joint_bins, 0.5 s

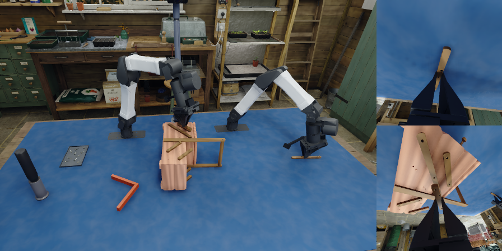R joints 50 11 73 72 92 13, 297 -18 205, 29 28 -92, -60 80 5, 10. L joints -41 26 96 43 104 42, 359 577 16, 3 34 -94, -100 9 0, 11. Camera 1113 -134 744, -82 14 -55, 15 99 2

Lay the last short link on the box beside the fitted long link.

118 110 161 131 130 117 20 128 128 128 128 128 128 25
